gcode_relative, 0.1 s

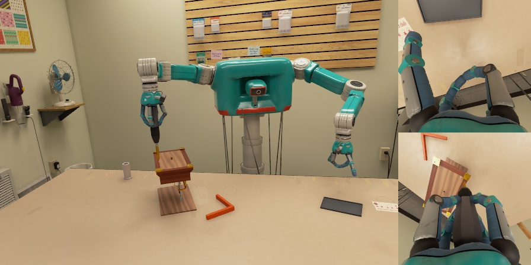R 558 -509 395, 0 0 -100, -17 -99 0, 25, tips 0 -19 122, 19 0 122, 0 19 123, -17 0 122. L 502 284 116, 0 0 -100, 10 -100 0, 0, tips 0 6 111, 88 0 115, 0 -5 111, -87 0 115. Base. Camera 1636 -368 643, -96 3 -27, 5 100 -7

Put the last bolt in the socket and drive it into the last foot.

T1 G91 G1 X0.2 Y-6.2 Z-3.8 A0.0 B0.0 C0.0 S10.1
T2 G91 G1 X0.0 Y0.0 Z0.0 A0.0 B0.0 C0.0 S0.5
